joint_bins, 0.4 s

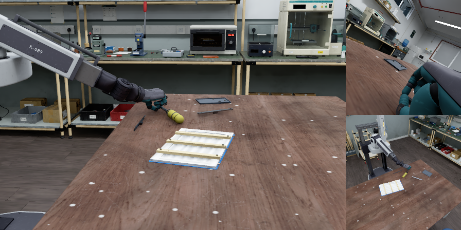R joints -19 61 57 108 -20 -108, 633 295 770, 34 41 -85, 73 45 51, 0, tips 17 43 103, 20 54 103, 7 32 70, -8 29 64, -17 31 57. Torso joints 645. Base. Camera 816 -1271 1165, -8 96 -26, 100 8 0

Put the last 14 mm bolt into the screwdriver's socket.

124 128 127 134 131 124 0 128 127 129 128 129 129 128 129 133 128 128 132 128 128 131 128 128 128 128
